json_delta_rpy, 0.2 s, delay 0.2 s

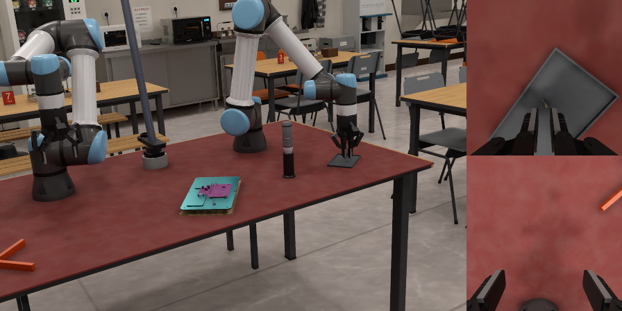R 378 -437 986, 0 -1 -100, 0 -100 1, 81. L 476 603 803, 2 0 -100, -35 -94 -1, 13. Camera 1955 -729 1427, -83 47 -30, 50 86 -6

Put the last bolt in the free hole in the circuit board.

{"left": {"position": {"x": -1.5, "y": -1.9, "z": -0.9}, "rotation": {"roll": -0.2, "pitch": -0.2, "yaw": 9.9}}}
